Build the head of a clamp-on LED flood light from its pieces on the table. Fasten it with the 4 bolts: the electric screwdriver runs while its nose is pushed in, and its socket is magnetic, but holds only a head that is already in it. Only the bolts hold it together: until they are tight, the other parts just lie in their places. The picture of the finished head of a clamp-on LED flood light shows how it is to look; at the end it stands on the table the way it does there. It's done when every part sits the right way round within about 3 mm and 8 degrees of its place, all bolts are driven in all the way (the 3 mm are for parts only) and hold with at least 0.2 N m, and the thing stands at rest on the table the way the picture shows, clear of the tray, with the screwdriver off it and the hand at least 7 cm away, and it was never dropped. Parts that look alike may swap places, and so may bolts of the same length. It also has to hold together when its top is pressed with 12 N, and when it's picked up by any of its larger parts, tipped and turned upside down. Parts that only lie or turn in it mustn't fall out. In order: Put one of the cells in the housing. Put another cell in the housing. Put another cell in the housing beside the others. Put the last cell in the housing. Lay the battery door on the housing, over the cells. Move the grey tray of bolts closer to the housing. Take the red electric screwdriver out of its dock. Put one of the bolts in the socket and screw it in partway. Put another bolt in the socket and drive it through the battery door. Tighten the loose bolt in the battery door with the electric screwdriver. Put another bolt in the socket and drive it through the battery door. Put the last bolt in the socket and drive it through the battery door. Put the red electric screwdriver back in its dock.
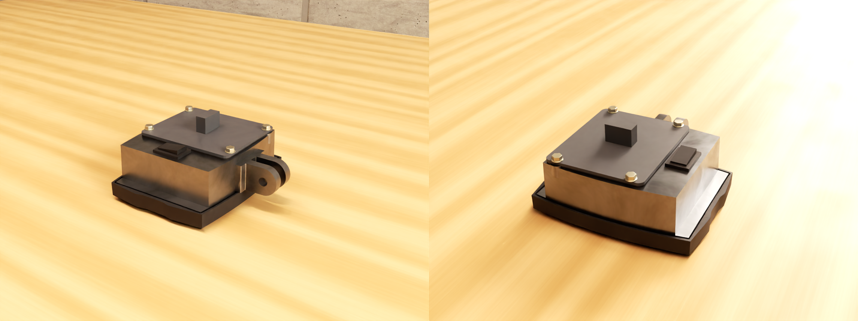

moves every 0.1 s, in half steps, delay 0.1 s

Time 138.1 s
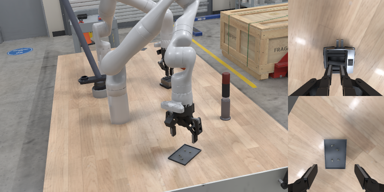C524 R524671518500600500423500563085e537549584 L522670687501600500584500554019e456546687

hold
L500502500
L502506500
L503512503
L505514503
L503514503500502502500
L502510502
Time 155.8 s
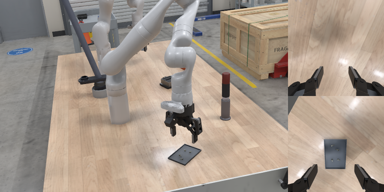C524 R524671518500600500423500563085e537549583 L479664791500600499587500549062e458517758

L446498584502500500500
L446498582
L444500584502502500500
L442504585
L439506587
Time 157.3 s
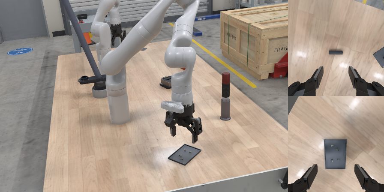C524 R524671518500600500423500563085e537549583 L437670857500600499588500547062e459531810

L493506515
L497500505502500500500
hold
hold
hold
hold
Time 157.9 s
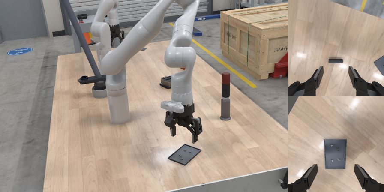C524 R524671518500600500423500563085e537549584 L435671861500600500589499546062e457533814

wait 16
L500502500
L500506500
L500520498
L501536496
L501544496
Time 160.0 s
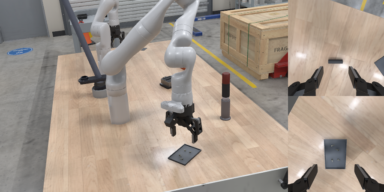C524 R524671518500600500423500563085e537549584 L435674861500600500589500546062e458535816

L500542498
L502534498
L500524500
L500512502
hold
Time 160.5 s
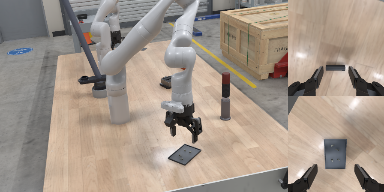C524 R524671518500600500423500563085e537549584 L435683861500600500589500546062e458539821

hold
L500500500500500500483
hold
hold
hold
L500500498500502500494
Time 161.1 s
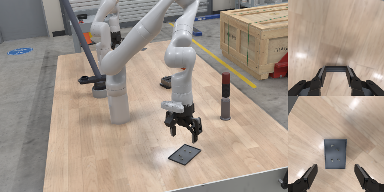C524 R524671518500600500423500563085e537549584 L435684861500600500589499546048e457539822

hold
L500500500500500500500
hold
hold
hold
hold
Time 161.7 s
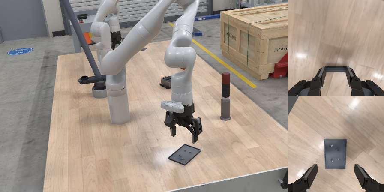C524 R524671518500600500423500563085e537549584 L435684861500600500589499546048e457539822

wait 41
L500498500
L500494500
L503482497500502500500
L506468491500504500500
L512456476500512502500
L519450461498522502500
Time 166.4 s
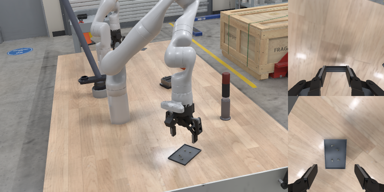C524 R524670518500600500423500563085e537549584 L436679859500600501590499544048e457536818

L531448444498532502500
L538450433497536503500
L546464422497542503500
L552478415497546503500
L553490410498548502500
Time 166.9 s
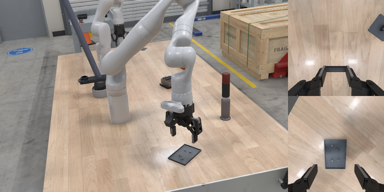C524 R524670518500600500423500563085e537549584 L445667842499600499599501512048e457525799

L551494409498548502500
L551498411496548501500
L555500412496548501500
L557500412496548501500
L557498410496548501500
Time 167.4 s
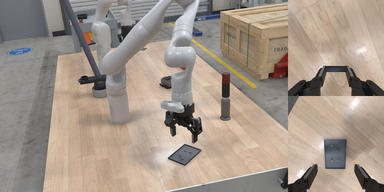C524 R524670518500600500423500563085e537549584 L461666816496600497593502463048e455518779

L559498413496548501500
L558500417496546501500e510496457
L559500419496544501500
L558498415494544501500
L555498412494544499500
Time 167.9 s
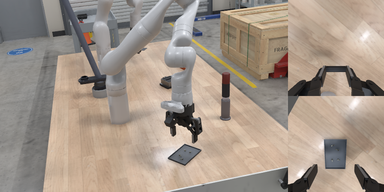C524 R524670518500600500423500563085e537549584 L476665793493600496569502428048e456517767

L549498413494542499500
L541500409494542499500
L534504403494544499500
L533506401494546499500
L537502402494546499500
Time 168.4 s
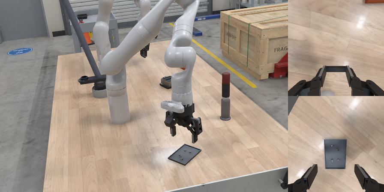C524 R524671518500600500423500563085e537549584 L487666768492600495534498406048e458517759

L539500402492546500500
L540500405492548500500
L542498407492548498500
L542498407492548498500
L540500406492548500500
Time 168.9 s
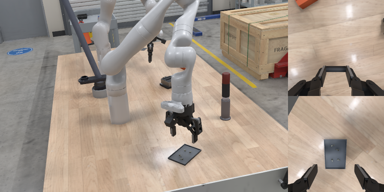C524 R524671518500600500423500563085e537549584 L497666743490599493490492401048e464520752

L538502404492548500500
L539500402492548498500
L540498405492548498500
L544498405492546498500
L546500408490546498500
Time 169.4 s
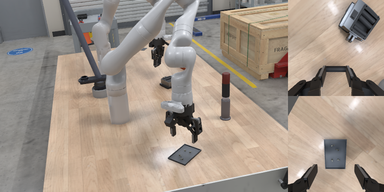C524 R524671518500600500423500563085e537549584 L508665718487599492448487415048e474525745

L544502407490546498500e542530467
L543506411492546498500
L539514419492540498500
L532520431492532498500
L523520454494522499500
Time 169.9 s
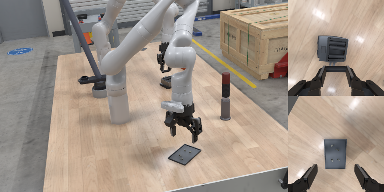C524 R524671518500600500423500563085e537549584 L518667697485598491422483440048e483532737

L514516476498512498500
L508510494498504498500
hold
L500500500
hold
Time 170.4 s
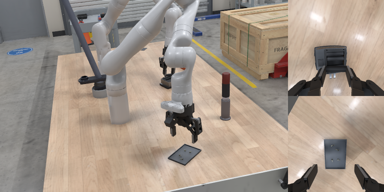C524 R524671518500600500423500563085e537549584 L521670692486598490417482448048e488537735

L500500500
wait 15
L499504496
L499508494
L500514492502500502500
L503514495
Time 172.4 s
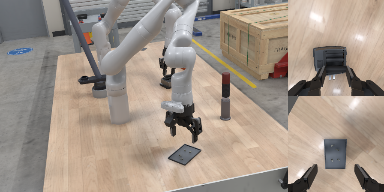C524 R524671518500600500423500563085e537549584 L521672691485598490417482447048e489538733

L500512498500500500500
L502508500
hold
L503502503500500498500
L502504502503500495500
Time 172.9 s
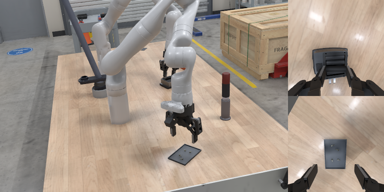C524 R524671518500600500423500563085e537549584 L521674691485598490417483447048e490539733

L502506502506500491500
L500508500509500488500
L502506500509500486500
L502506500510500484500
L500504500509500488500
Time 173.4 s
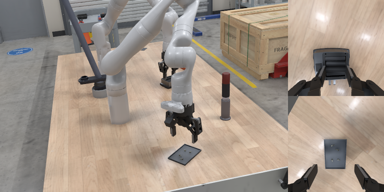C524 R524671518500600500423500563085e537549584 L521675691496600497416496446048e484537726

L498506500506500493500
hold
L500500500
hold
hold
hold
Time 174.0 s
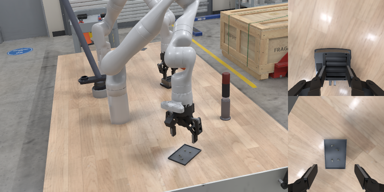C524 R524671518500600500423500563085e537549584 L521676691500600500416500446048e482536724

hold
hold
hold
hold
L500500500500500500514
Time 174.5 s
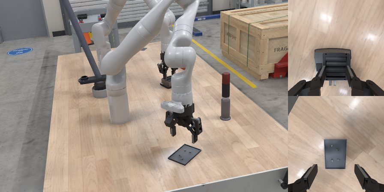C524 R524671518500600500423500563085e537549584 L521676691500600500416500446048e482536724

L500500500500500500508
hold
hold
hold
hold
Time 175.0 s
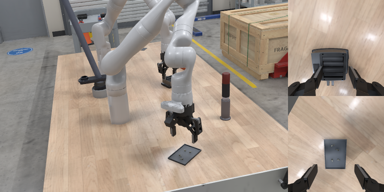C524 R524671518500600500423500563085e537549584 L521676691500600500416500446062e482536724

hold
hold
L498500500
L498498500
L498494500500500500506
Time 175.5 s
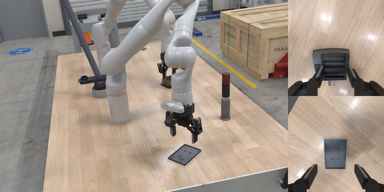C524 R524671518500600500423500563085e537549584 L521675691500600500416500446057e482536724

L500484500
L500476500
L502474498
L502480498
L500488500
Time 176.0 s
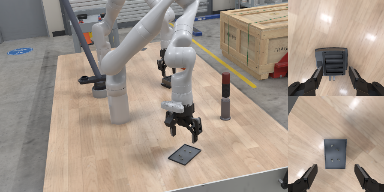C524 R524671518500600500423500563085e537549584 L521671691500600500416500446063e480534725

hold
L500500500
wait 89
L500500500500500500460
L500500500500500500460
L500500500500500500460
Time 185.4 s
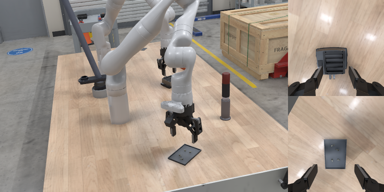C524 R524671518500600500423500563085e537549584 L521670691500600500416500446063e479534725

L500500500500500500469
hold
hold
hold
hold
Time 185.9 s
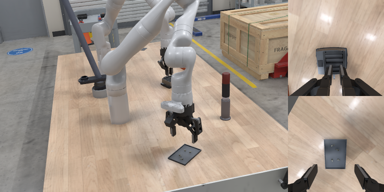C524 R524671518500600500423500563085e537549584 L521670691500600500416500446018e479534725

hold
L500502502
L502506502
L505512505500498500500
L506514508500496500500
L506512508
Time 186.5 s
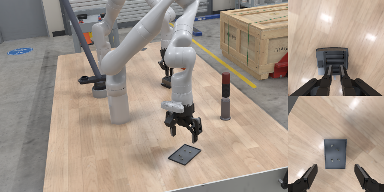C524 R524671518500600500423500563085e537549584 L522671692500600500416500446018e480534725

L505510505500498500500
hold
hold
hold
hold
hold
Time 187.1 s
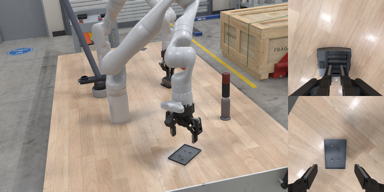C524 R524671518500600500423500563085e537549584 L523673693500600500417500444018e481535725

hold
hold
hold
L500502500
hold
L498504500
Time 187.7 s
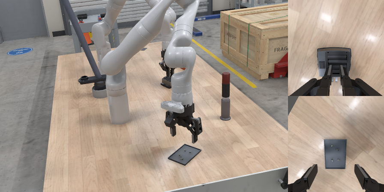C524 R524671518500600500423500563085e537549584 L523673692500600500417500444018e481535725

hold
hold
L496504499
L496502499
hold
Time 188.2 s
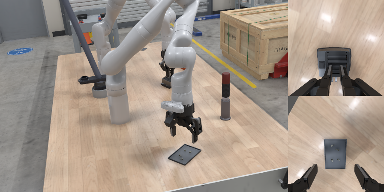C524 R524671518500600500423500563085e537549584 L522673692500600500417500444018e481535725

L497502497
hold
L497504497
hold
L496502499
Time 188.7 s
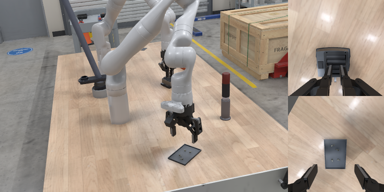C524 R524671518500600500423500563085e537549584 L522673692500600500417500444018e481535725

hold
L497502497
hold
hold
hold
hold
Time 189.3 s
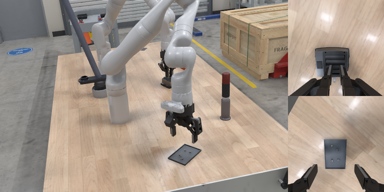C524 R524671518500600500423500563085e537549584 L521673692500600500417500444018e481535724

hold
Le512502517
hold
hold
L500498500
L500496500500500500540
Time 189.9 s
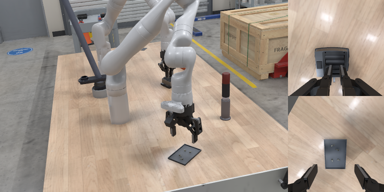C524 R524671518500600500423500563085e537549584 L521673692500600500417500444018e482535727

L502488502498500500540
L503484505498500500540
L505486507500500500540
L503490503500500502528
hold
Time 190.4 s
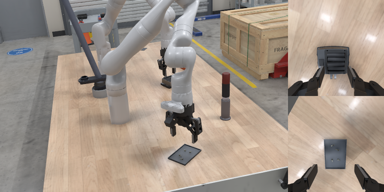C524 R524671518500600500423500563085e537549584 L522671693500600500417500445061e481534728

hold
hold
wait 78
L500500500500500500460
L500500500500500500460
L500500500500500500460
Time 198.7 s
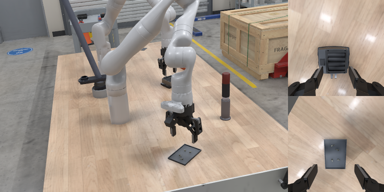C524 R524671518500600500423500563085e537549584 L522670693499600499417499444062e482534729

hold
L500500500500500500476
hold
hold
L500502500
